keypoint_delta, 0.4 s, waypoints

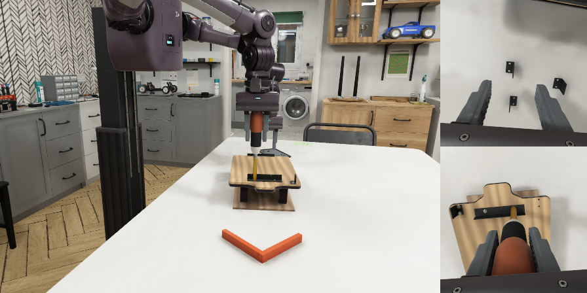R 99 187 841, 0 100 0, -100 0 8, 34. L 181 303 1192, 0 100 0, -100 0 1, 50. Base. Camera 395, 0 25 97, 100 -1 0

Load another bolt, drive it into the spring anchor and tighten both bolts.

R499497499466500503534500497 L500500499 B500500500
